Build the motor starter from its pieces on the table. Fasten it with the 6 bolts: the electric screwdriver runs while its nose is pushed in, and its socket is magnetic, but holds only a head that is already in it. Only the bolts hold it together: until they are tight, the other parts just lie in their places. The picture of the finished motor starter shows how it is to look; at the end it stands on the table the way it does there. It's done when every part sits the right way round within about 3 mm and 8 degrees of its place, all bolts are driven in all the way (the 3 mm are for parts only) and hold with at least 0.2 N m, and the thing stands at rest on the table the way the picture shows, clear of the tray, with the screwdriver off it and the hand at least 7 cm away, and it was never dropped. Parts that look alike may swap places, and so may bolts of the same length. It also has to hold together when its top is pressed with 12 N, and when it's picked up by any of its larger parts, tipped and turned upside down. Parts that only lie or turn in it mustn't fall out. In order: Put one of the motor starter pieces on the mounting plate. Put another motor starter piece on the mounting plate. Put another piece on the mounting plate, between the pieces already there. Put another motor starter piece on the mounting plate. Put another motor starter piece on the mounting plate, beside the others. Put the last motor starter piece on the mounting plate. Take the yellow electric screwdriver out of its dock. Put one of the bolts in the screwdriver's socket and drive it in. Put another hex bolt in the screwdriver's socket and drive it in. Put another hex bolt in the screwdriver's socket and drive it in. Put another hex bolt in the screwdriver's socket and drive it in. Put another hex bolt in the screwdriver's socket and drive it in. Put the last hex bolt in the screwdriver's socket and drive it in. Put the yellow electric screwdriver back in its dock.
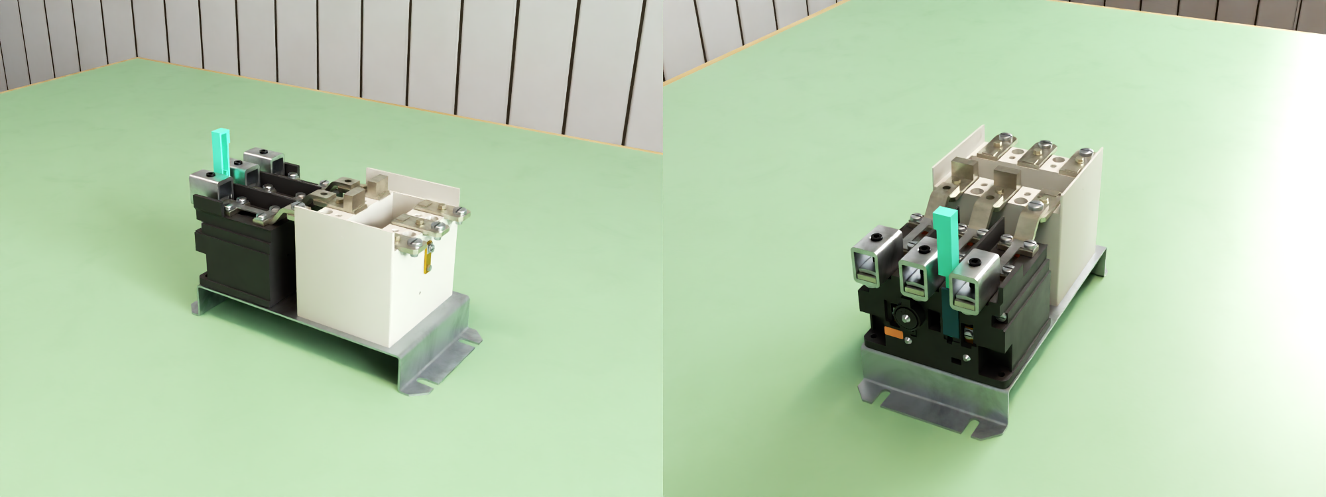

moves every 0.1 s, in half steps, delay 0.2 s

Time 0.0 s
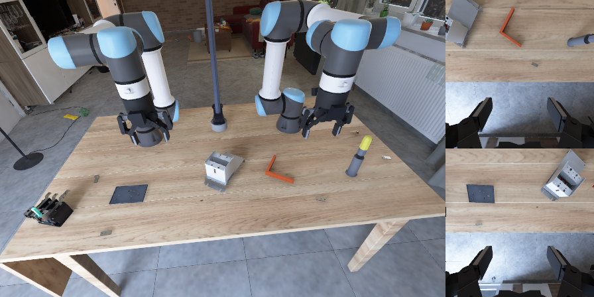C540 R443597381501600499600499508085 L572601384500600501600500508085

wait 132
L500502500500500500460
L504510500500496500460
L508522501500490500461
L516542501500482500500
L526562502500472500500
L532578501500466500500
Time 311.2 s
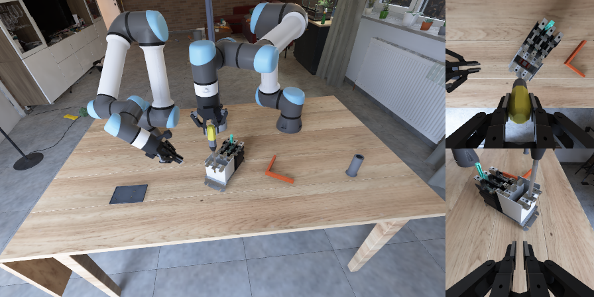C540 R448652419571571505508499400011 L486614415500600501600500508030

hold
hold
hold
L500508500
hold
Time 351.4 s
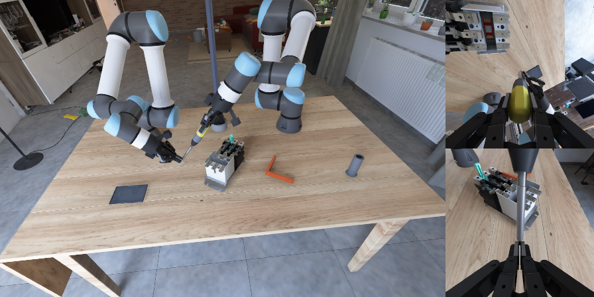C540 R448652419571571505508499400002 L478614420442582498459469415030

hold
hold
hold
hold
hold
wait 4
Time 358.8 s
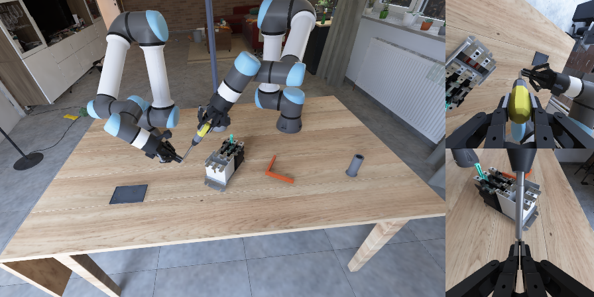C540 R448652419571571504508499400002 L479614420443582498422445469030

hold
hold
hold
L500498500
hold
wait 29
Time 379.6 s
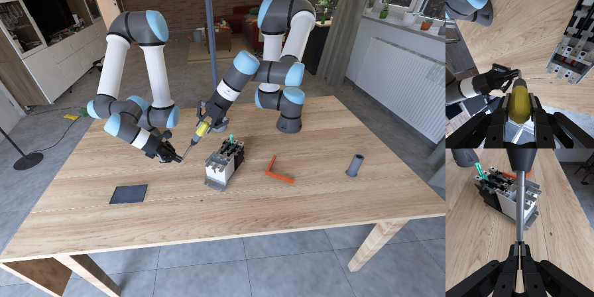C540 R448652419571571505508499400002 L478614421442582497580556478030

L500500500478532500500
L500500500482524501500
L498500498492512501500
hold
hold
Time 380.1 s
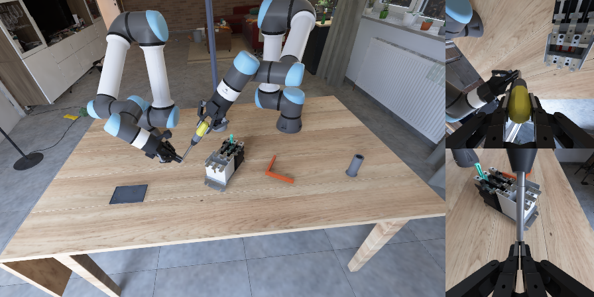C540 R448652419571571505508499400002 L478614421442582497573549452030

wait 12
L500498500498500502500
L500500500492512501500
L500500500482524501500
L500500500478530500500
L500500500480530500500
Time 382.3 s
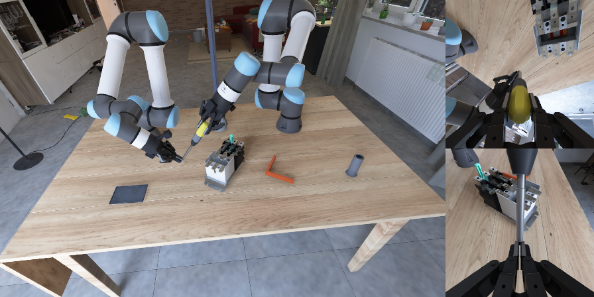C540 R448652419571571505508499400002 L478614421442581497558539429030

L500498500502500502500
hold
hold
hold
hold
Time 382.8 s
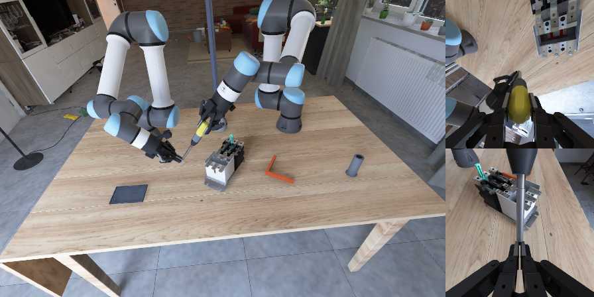C540 R448652419571570505508499400002 L478614421442582497558538428030

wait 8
R500502500500500500505
hold
hold
hold
L502498498
L504494498
L506490500
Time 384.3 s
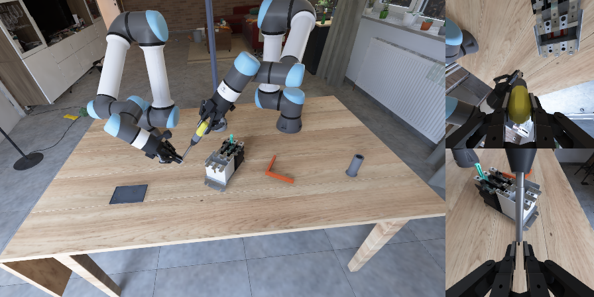C540 R448652419571570505508499400011 L478614421442581497558539428030

L508486501
L510486501
L512484501
L510486501
L506490500
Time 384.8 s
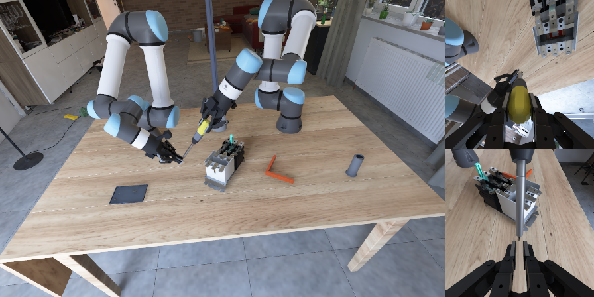C540 R448652419571570505508499400011 L480612421442581497558539428030

L502494500
L502496500
hold
hold
hold
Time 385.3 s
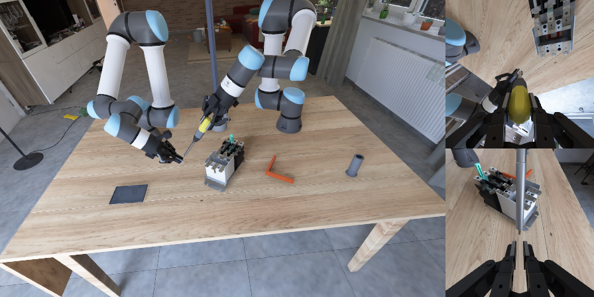C540 R448652419571570505508499400011 L481610421442581497558539428030

hold
hold
hold
hold
hold
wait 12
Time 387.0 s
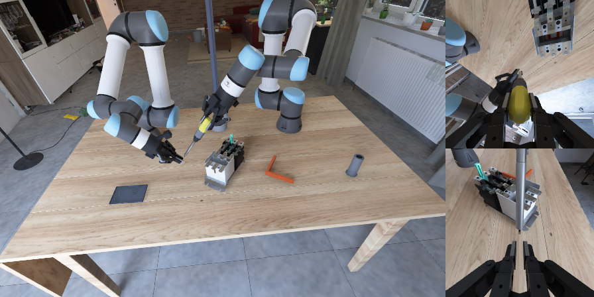C540 R448652419571570505508499400011 L481610421442581497558539428030

hold
hold
hold
hold
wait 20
L502496498502496498500
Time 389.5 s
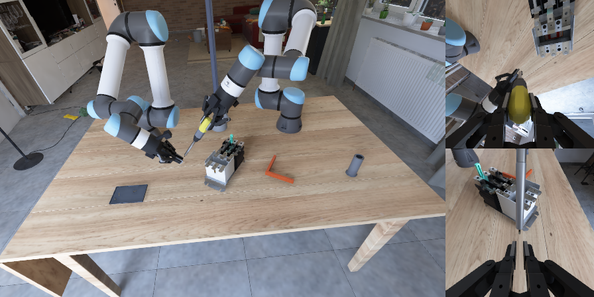C540 R448652419571570505508499400011 L481610421442581497558539428030

L504492496507490493500
L509488493513482485500
L513484489518470477500
L517480483523460470500
L522482480525454466500
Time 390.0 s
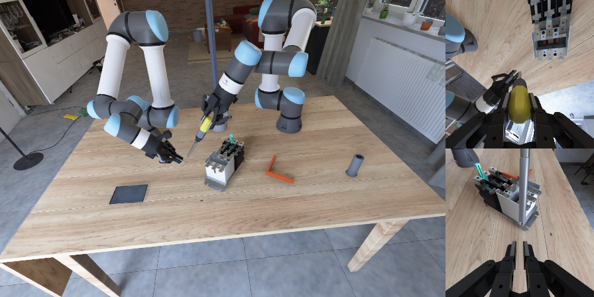C540 R448652419571570505508499400011 L483608420450586498568538437030

L526486476523448464500
L528490474517446461500
L526494476513448463500
L524500476511452467500
L520508482506464474500
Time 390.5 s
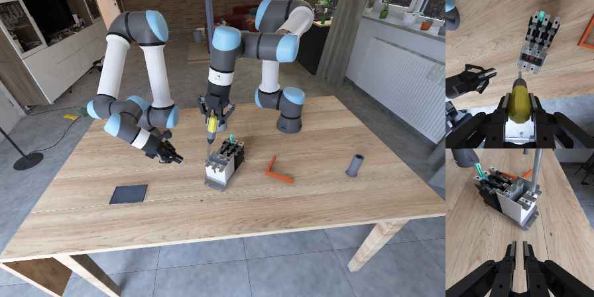C540 R448652419571571505508499400011 L489605414482598499597518482030

L513518487503474482500
L507522493501486490500
L502520498
L500512500
hold
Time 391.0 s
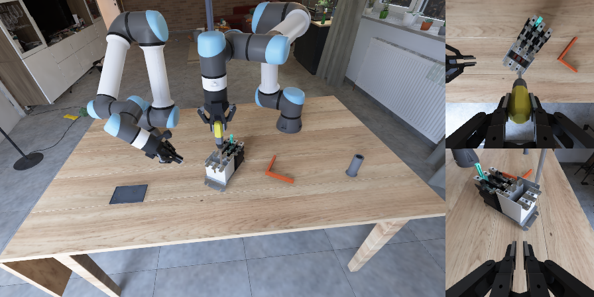C540 R448652419571570505508499400011 L493608411500600501600500508030

hold
L500498500
hold
hold
hold
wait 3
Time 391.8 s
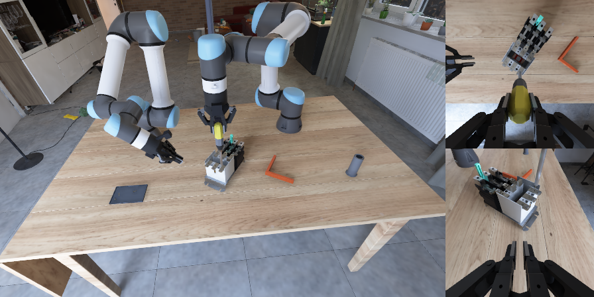C540 R448652419571570505508499400011 L493610411500600501600500508030

hold
hold
hold
hold
hold
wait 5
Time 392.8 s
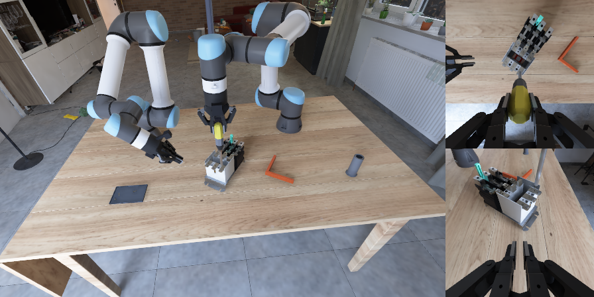C540 R448652419571570505508499400011 L493610411500600501600500508030

hold
hold
hold
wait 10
L500500500
L500502500
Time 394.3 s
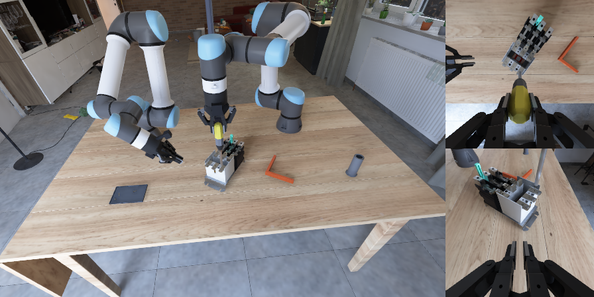C540 R448652419571570505508499400011 L493610411500600501600500508030

L502504500
L502506500
L500506500
L500506500
hold
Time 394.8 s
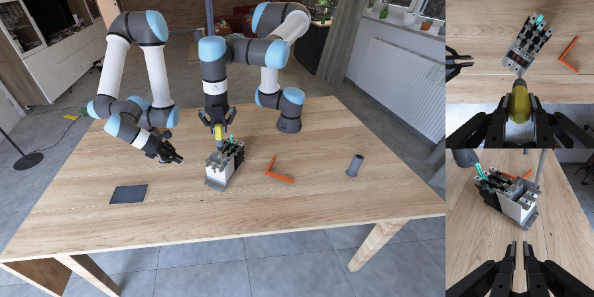C540 R448652419571570505508499400011 L493611411500600501600500508030

L500500500
L500500500
hold
L500500500
hold
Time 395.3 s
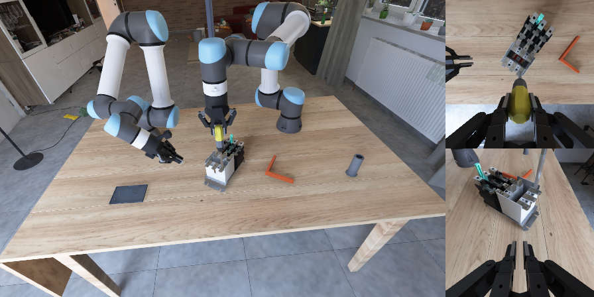C540 R448652419571570505508499400011 L493612411500600501600500508030

L500500500
L500502500
L500502500
hold
hold
hold
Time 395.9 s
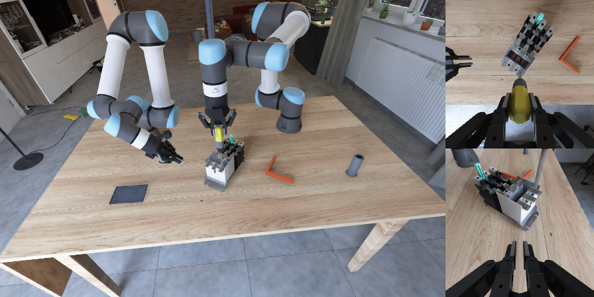C540 R448652419571570505508499400011 L493613411500600501600500508030

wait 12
L500500498
L500506498
L500510500
L500510502
L500510500
L500508500
hold
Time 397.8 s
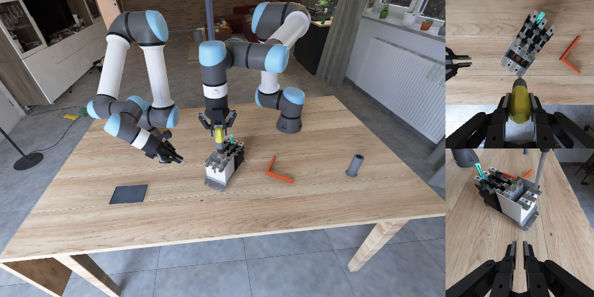C540 R448652419571570505508499400011 L493614411500600501600500508030

hold
hold
hold
hold
L500508500
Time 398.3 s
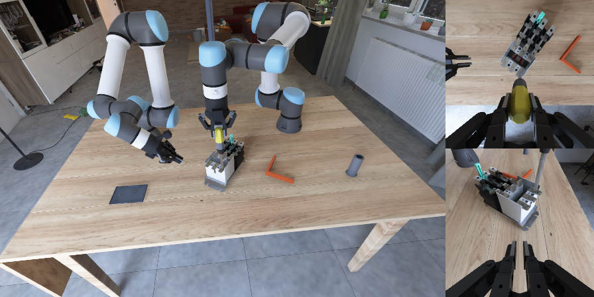C540 R448652419571570505508499400011 L493614410500600501600500508030

hold
L500508500
L500508502
L500510502
hold
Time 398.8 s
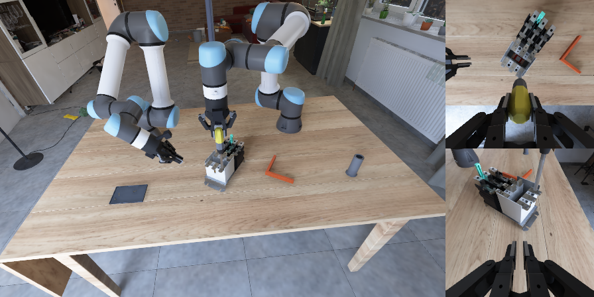C540 R448652419571570505508499400011 L493614410500600501600500508030

L500508500
L500508500
R500500500500500500504 L500510500
R496502500494494502500
R490504497488488503497
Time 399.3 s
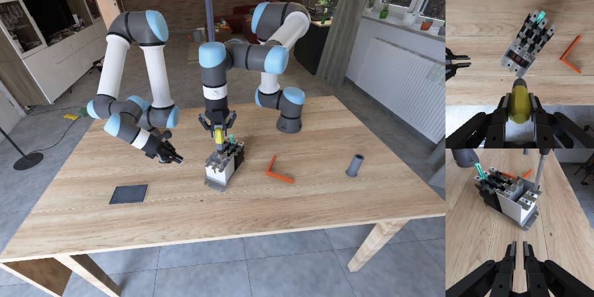C540 R448652419571570505508499400011 L493615411500600501600500508030

R482506497477476506500
R474508494467464507500
R470512494459456509500 L500510500
R469512491457452511500
R467512491457448511500
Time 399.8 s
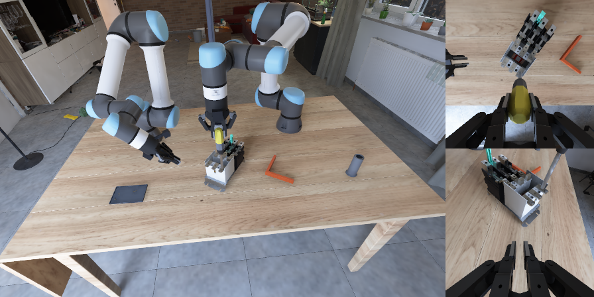C540 R444653418567574505525483405012 L493615410500600501600500508030

R465514491459446513500
R464514493459444513500
R466512493461444511500 L500510502
R466512493463444511500
R465514491463442513500
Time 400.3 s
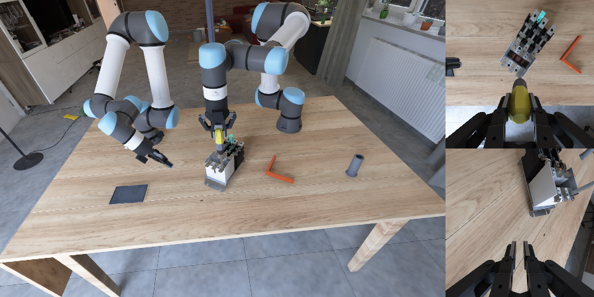C540 R435657416557582504568456441012 L493615410500600501600500508030

R465514491465440513500 L500508500
R464514493467440513500
R464514493469440514500 L500510500
R464512493471438514500
R466512493473438512500
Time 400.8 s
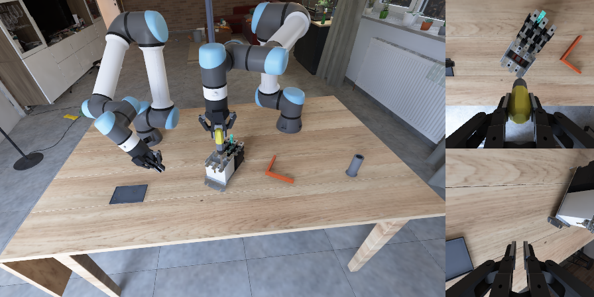C540 R425660414545589503589455501012 L493616410500600501600500508030

R466514493475438512500
R466514493475436514500
R467512491477436514500
R464514493479436514500
R464514493481436515500
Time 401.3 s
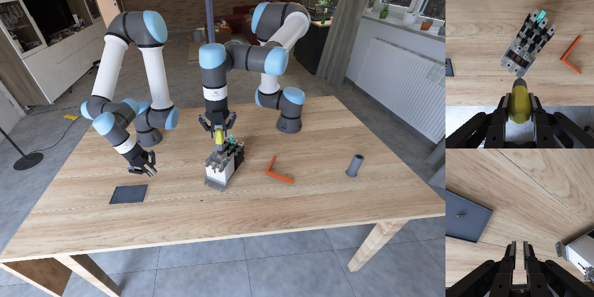C540 R416664412532595502575473561012 L493616411500600501600500508030

R466514493483434513500
R467512491485434513500
R464512493487434515500
R464512493487434515500
R466514493489432515500
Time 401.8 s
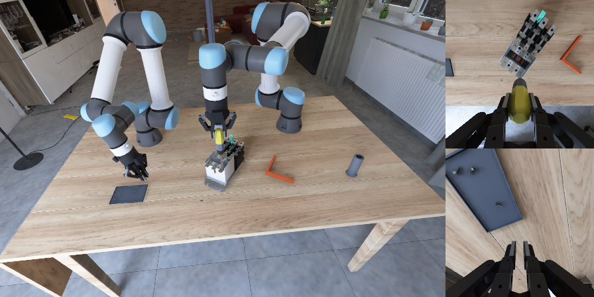C540 R407667410519598501526494596012 L493616410500600501600500508030

R467514491491434515500
R469516491495438514500
R470520494497442512500
R476526496497454510500
R484530497497470508500
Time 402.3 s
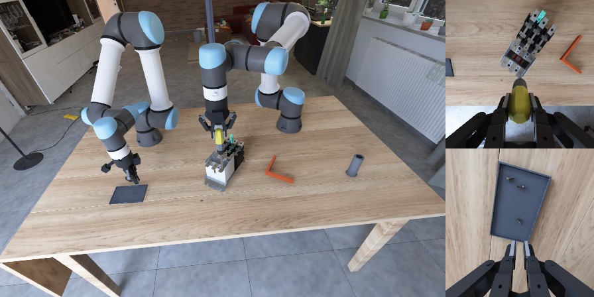C540 R397671408506600500466502594012 L493616410500600501600500508030

R492528499498484504500
R498522500
R500512500
hold
hold
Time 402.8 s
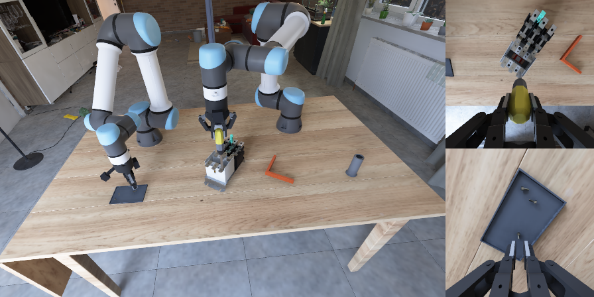C540 R393678407500600499443501582012 L493616410500600501600500508030

hold
hold
L500510500
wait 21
R500502500
R502508498
R502514498
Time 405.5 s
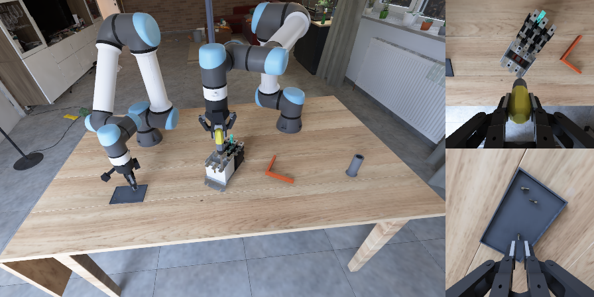C540 R393679407500600498443501582012 L493616410500600501600500508030

R502518498500502500500
R502518500
R502514500
R500510500
R500506500
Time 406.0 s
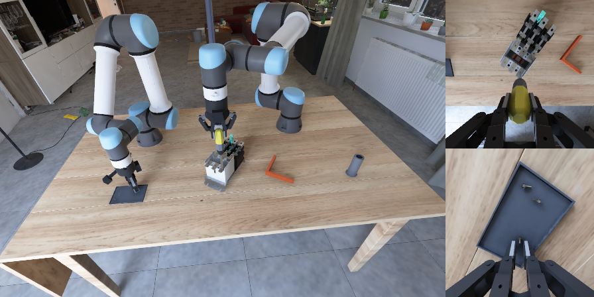C540 R394682407500600499444501583012 L493616410500600501600500508030

R500504500
hold
R500504500500500500488
hold
hold
hold
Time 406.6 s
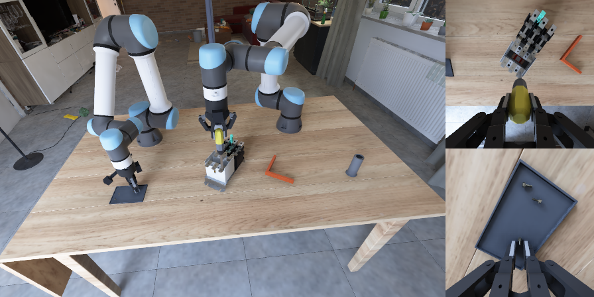C540 R394683407500600499444501583007 L493616410500600501600500508030

R500502500
R500498500
R500494500
R500486500
R500478500
R500474500
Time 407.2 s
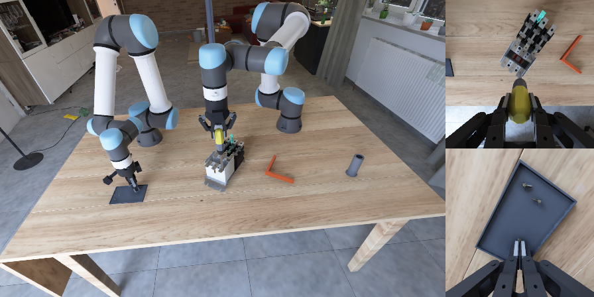C540 R394683407500600498444501583002 L493616410500600501600500508030

R500476500
R500482500
R500488500
hold
R500498500
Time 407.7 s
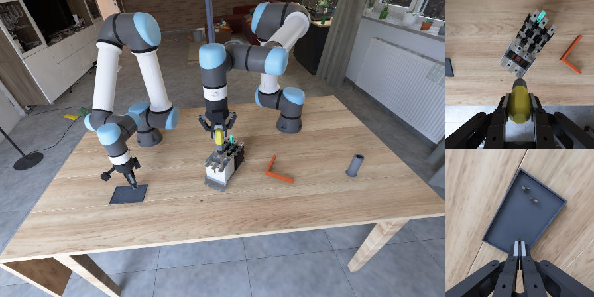C540 R394677407500600498444501583002 L493616410500600501600500508030

hold
hold
hold
hold
hold
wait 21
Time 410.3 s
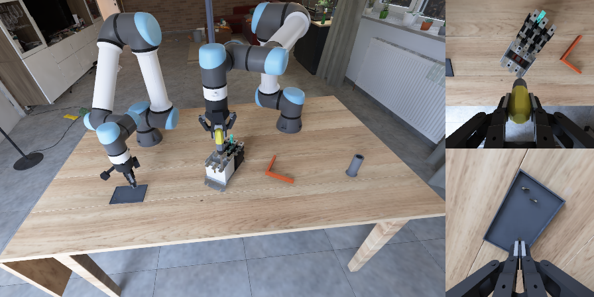C540 R394676407500600499444501583002 L493616410500600501600500508030

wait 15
R502498500500506500500
R506496500500514498500
R512492503502528494500 L500508502
R518488505503542490500 L500506502
R524484506503554488500 L500502500
R530484506507560487500 L500502498
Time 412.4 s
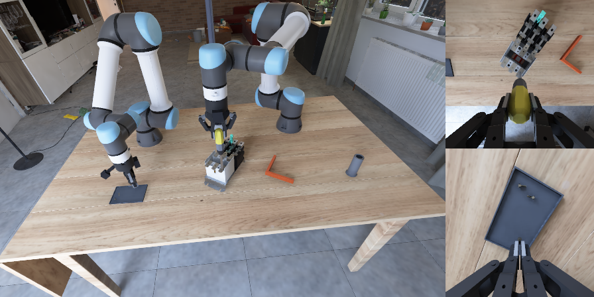C540 R395675407502600499454502589002 L493616410500600501600500508030

R532484507509562487500 L500498500
R530482506509564487500 L500494500
R530482506511564487500 L500488500
R529482508513564485500 L500480500
R529482508513564485500 L500474500
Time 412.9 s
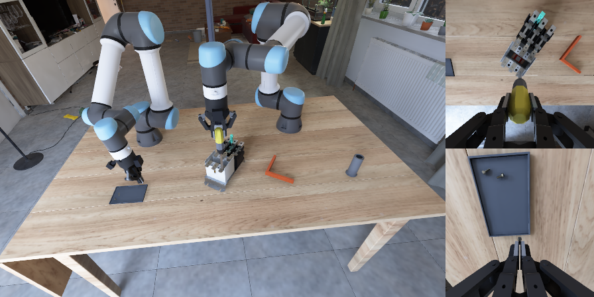C540 R403671409514599500508499600002 L493615410500600501600500508030

R530480506515564487500 L500474500
R530480506519562487500 L500476502500500502500
R530482506519562487500 L498476504500500504500
R530482506521562488500 L496478506499500508500
R532482507523560486500 L493480507499500510500
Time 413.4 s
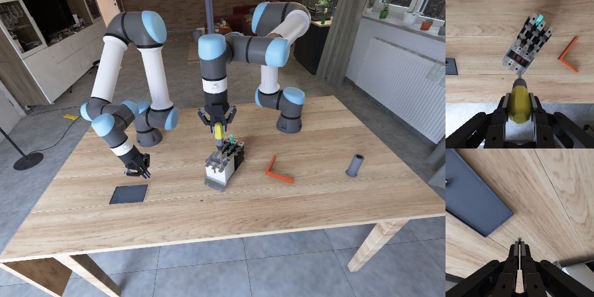C540 R411666411527596501562482576002 L493609411499600501600501508030

R532482507523560486500 L493482509499500514500
R530482506525560488500 L491486511499500518500
R529482508529560488500 L489492513498500522500
R529482508529558488500 L487494515498500524500
R529482508529558486500 L485498517498500528500
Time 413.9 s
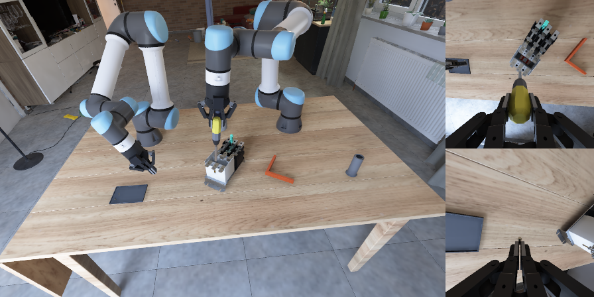C540 R419661413539592502589461525002 L491604413488599500599512508030

R530482506531558486500 L484500519498500530500
R530482506533556489500 L484502519498500530500
R530480506535554489500 L484502519498500528500
R530480506537554489500 L485504517498500526500
R530482506537554489500 L485506515498500522500
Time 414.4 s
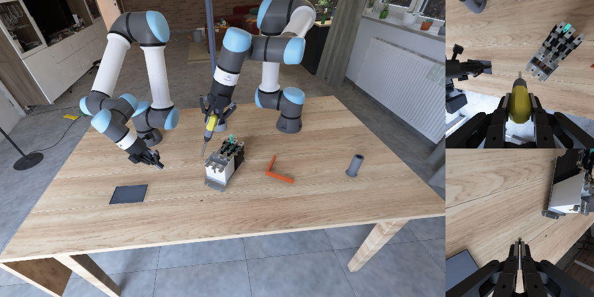C540 R427656415551586503581453465002 L487604417464593498593536507030

R530482506539554489500 L485510511499500518500
R529482508541550487500 L485510507499500516500
R529482508541550487500 L487510507499500512500
R530482506541548489500 L490512505499500510500
R530488506539542491500 L490512503
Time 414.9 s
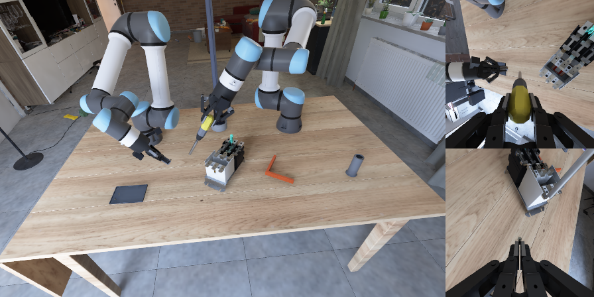C540 R436651417562578504546468417002 L483607421447585497584553507030

R532496505535536493500 L490512501
R532506505523524494500 L492508501
R530516504512514495500 L494508500
R522518504506506496500 L496504498
R516514503 L498502500500500502500
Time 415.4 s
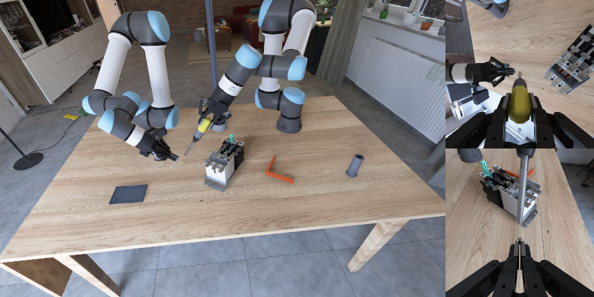C540 R444649418570572505511496401002 L480610422443582497582557507030

R508508501 L500500500
L500500500
hold
L500498500
hold
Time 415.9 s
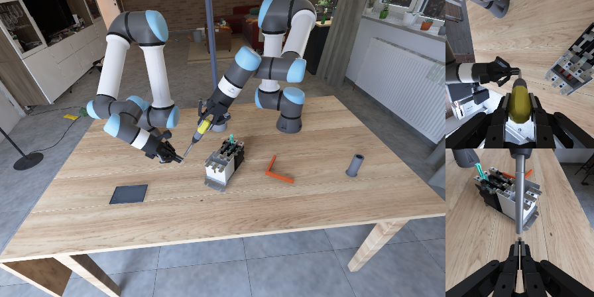C540 R448652419571570505508499400002 L479611422443582497582557506030

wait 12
L498500500
L496504498
L496506498
R500498500 L496506500
L496504500
L496504498
hold
